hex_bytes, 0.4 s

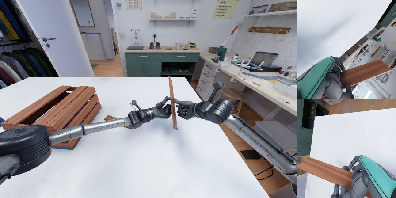R 132 322 398, -76 17 63, 49 79 37, 33, tips 15 14 109, 15 80 109, 6 45 64, -10 43 57, -21 41 51. L 129 314 417, 76 -58 27, -47 -80 -38, 28, tips 16 -18 107, 16 -76 108, 7 -45 63, -10 -43 56, -21 -42 51. Base. Head 0 23. Camera 1215, 0 59 80, 100 0 0

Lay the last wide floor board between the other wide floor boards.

8B27FD6C1800800800A8E8018017F38008008008007FB8518017FA82D7FC7EF83D800800800800800800DDB800800800800800800800800800800800800800800800800800800800800
